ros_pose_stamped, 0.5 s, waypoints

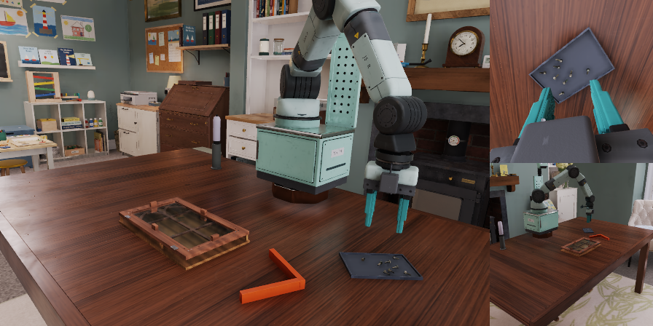R 269 400 109, 0 0 -100, 30 -95 0, 50. Camera 949 649 395, -70 -67 -25, -70 71 3
pose: {position: {x: 0.2686, y: 0.4003, z: 0.1087}, orientation: {x: 0.988, y: 0.154, z: -0.002, w: 0.001}}
gripper: {position: 0.0496}

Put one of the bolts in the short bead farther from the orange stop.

pose: {position: {x: 0.2448, y: 0.4258, z: 0.0790}, orientation: {x: 0.990, y: -0.139, z: 0.000, w: 0.001}}
gripper: {position: 0.0176}
